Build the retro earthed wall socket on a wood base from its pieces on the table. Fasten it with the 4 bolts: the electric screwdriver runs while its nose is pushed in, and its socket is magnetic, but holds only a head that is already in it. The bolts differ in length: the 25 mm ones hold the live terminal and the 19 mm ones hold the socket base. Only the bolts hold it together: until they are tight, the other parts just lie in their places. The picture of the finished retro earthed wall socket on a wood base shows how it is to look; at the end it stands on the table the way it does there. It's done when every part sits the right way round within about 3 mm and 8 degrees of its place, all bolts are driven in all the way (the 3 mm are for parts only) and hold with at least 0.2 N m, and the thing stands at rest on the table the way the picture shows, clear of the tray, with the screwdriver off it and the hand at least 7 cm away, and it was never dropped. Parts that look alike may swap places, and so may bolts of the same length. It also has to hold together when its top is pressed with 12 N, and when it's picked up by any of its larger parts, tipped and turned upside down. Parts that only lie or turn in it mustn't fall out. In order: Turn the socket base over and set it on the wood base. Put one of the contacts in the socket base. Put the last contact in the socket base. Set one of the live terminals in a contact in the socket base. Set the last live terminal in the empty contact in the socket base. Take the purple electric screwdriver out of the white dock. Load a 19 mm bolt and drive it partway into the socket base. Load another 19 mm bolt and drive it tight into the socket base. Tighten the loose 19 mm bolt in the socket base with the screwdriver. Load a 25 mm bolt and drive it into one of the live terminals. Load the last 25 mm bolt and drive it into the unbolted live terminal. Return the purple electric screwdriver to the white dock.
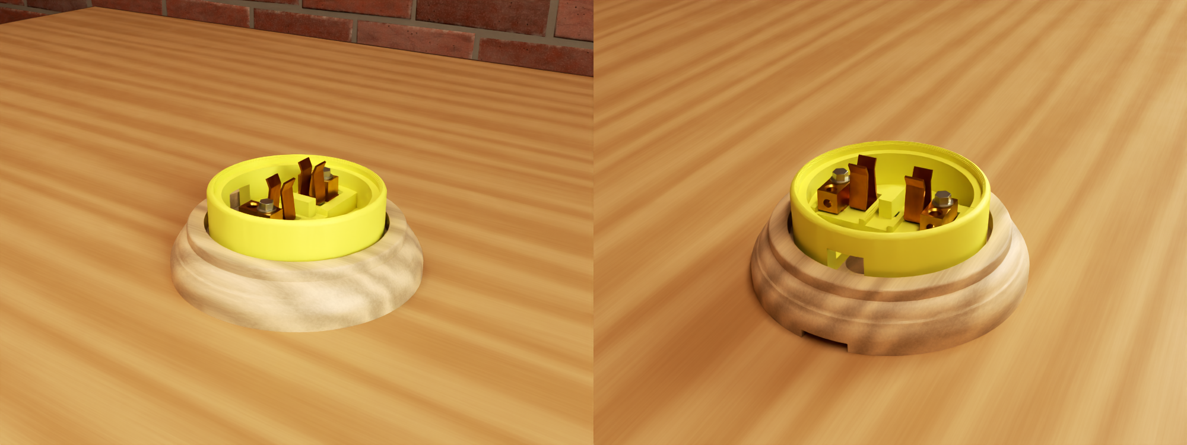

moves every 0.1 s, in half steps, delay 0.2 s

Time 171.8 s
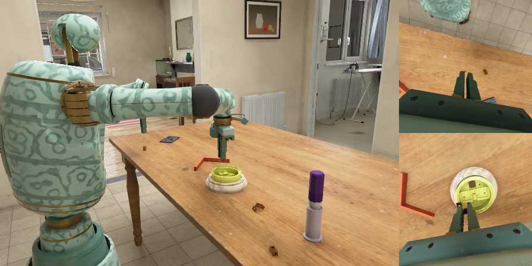C515 R520598513498600500534500406010e501531444 L430589600501600501448500586006e364546629

R498516498
hold
hold
hold
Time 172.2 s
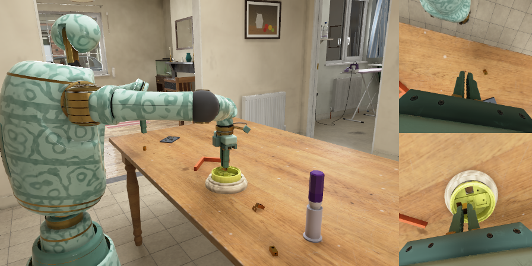C515 R521604512499600499534499406010e501533445 L430589600501600501448500586006e363546629

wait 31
R498502500
R498510498500500502500
R498514498
R499514496
R498510498
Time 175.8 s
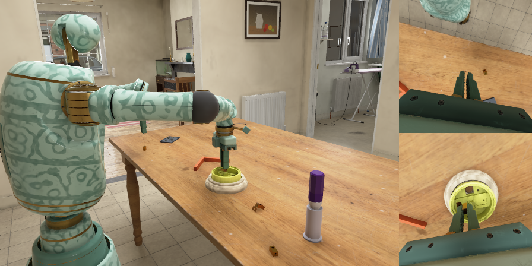C515 R521605512499600499534499406010e501534445 L430589600501600501448500586006e363546629

R498506498
R496502501
hold
hold
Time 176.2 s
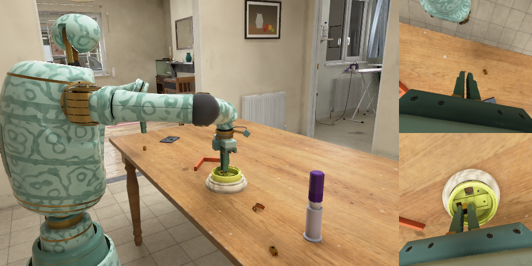C515 R520607512499600499534499406010e501535445 L430589600501600501448500586006e363546629

hold
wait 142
R500498500500500500506
hold
hold
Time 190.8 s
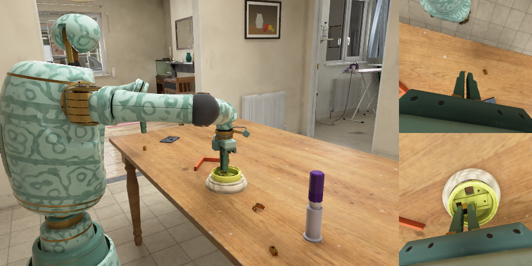C515 R520607512499600499534499406016e501535445 L430589600501600501448500586006e363546629

hold
R498496498
R498480498
R500464500
R500456500
R500462500
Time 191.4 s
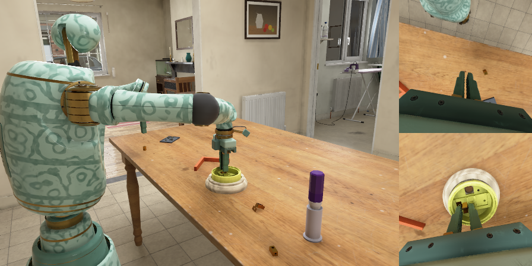C515 R520604512499600499534499406016e501533444 L430589600501600501448500586006e363546629

R500476500
hold
hold
hold
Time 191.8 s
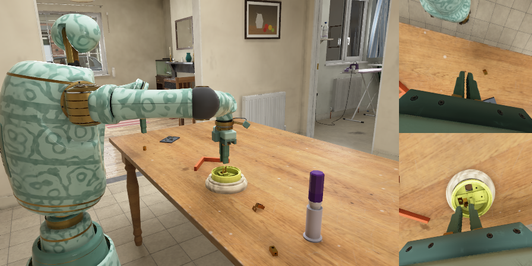C515 R520598512499600499534499406016e501530444 L430589600501600501448500586006e363546629

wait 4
B501498500
B505494500
B509488500
B513483500
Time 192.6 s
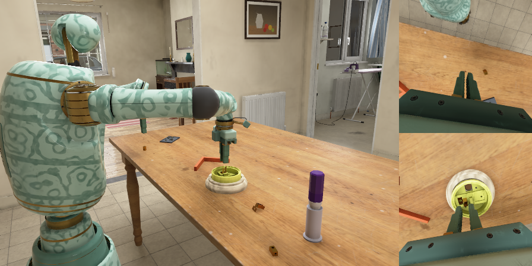C515 R521598511499600499534499406016e502530443 L431589600501600501448500586006e365546628

B516478500
B519475500
B521472500
B523470499
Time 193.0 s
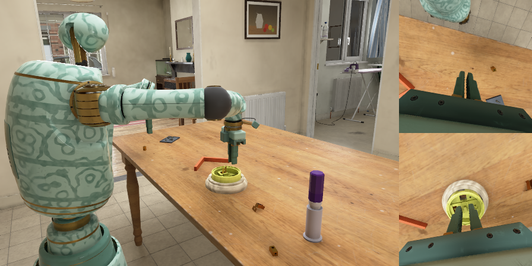C515 R530598508499600499534499406016e509530440 L439589596501600501448500586006e371546625

B523469499
B523470500
B521471500
B519474500
